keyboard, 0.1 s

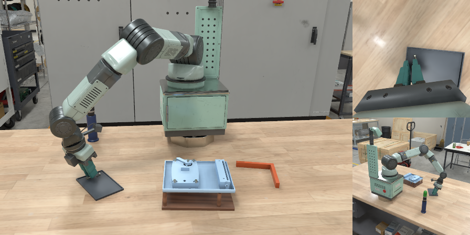R -279 550 939, 22 93 31, 82 0 -57, 11. Camera 573, 0 35 94, 100 -1 0

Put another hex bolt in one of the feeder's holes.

> f1
